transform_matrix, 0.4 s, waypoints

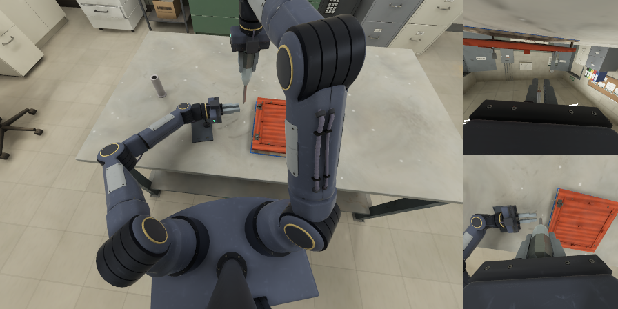R 558 -146 289, 0 0 -100, -1 -100 0, 34. L 559 -116 93, -1 -100 0, 100 -1 0, 11. Base. Camera 37 -10 688, 45 -7 -89, -16 -99 0
right matrix: 1.000 -0.014 0.005 0.558 -0.014 -1.000 0.004 -0.146 0.005 -0.004 -1.000 0.289; gripper: 0.034
left matrix: 0.001 1.000 -0.015 0.559 0.001 -0.015 -1.000 -0.116 -1.000 0.001 -0.001 0.093; gripper: 0.011
base: 0.000 0.000 0.000

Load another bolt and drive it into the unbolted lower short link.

right matrix: 1.000 -0.014 0.005 0.580 -0.014 -1.000 0.004 -0.212 0.005 -0.004 -1.000 0.273; gripper: 0.001
left matrix: 0.344 0.939 -0.020 0.551 0.153 -0.077 -0.985 -0.085 -0.926 0.336 -0.170 0.089
